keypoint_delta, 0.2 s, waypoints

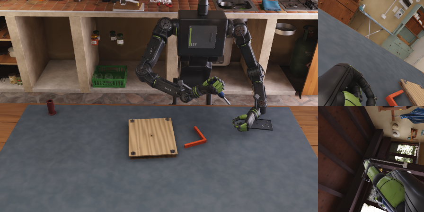R 319 805 1437, 67 -65 35, 37 -11 -92, 0, tips 65 95 80, 22 46 73, 5 45 74, -12 42 73, -29 45 71. L 419 1126 1440, -96 26 -5, -6 0 100, 0, tips 17 -39 106, 19 -52 108, 6 -43 70, -10 -41 62, -21 -40 56. Base. Camera 1201, 1 57 82, 100 -1 0

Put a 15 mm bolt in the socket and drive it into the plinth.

R500499501501501499501501499t500500499i500500497m500500495r500500497l500500499 L500498500499501500499501500t500499499i500502499m500500500r500500500l500500500 B500501500
